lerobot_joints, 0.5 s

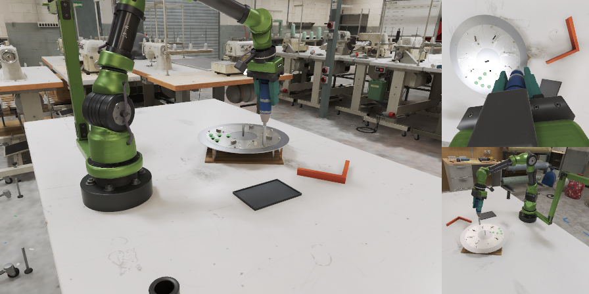R joints -27 18 -40 99 6 64 -57, 454 -25 200, 26 9 -96, 30 -95 0, 37. Camera -172 -743 401, 51 79 -35, 84 -54 1
{"j1.pos": -26.9, "j2.pos": 17.9, "j3.pos": -40.1, "j4.pos": 99.3, "j5.pos": 6.2, "j6.pos": 63.9, "j7.pos": -57.4, "grip.pos": 39}

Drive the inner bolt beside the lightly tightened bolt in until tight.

{"j1.pos": -26.9, "j2.pos": 17.7, "j3.pos": -40.2, "j4.pos": 98.7, "j5.pos": 5.5, "j6.pos": 64.9, "j7.pos": -57.3, "grip.pos": 1}
